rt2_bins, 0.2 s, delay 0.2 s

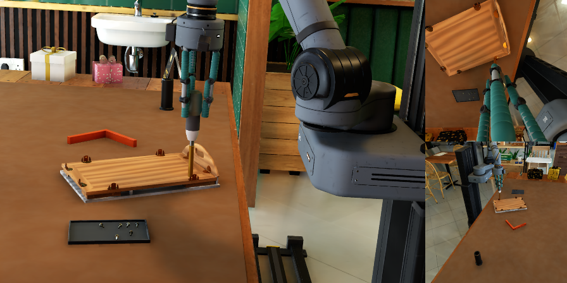R 372 -196 186, 3 -1 -100, -64 -77 -1, 37. Base. Camera 337 1227 528, -1 -96 -28, -100 -1 6

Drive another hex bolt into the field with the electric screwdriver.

0 128 128 125 128 128 128 216 128 128 128
